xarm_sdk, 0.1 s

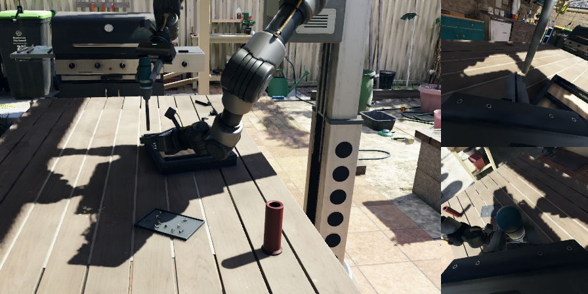R 545 178 306, 31 69 -65, 91 -41 0, 36. L 554 180 112, 80 -57 -21, -58 -82 0, 2. Base. Camera 453 1438 543, -10 -93 -34, -99 10 2
right.set_servo_cartesian([544.7, 177.9, 305.8, -179.9, -49.5, 65.7])
right.set_gripper_position(278)
left.set_servo_cartesian([554.4, 179.9, 112.0, -179.7, -78.0, -35.6])
left.set_gripper_position(15)
base.move(0.0, 0.0, 0.0)

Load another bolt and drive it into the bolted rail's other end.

right.set_servo_cartesian([550.3, 179.6, 301.5, -180.3, -50.0, 65.2])
right.set_gripper_position(3)
left.set_servo_cartesian([554.3, 179.8, 112.3, -179.5, -78.0, -35.8])
left.set_gripper_position(26)
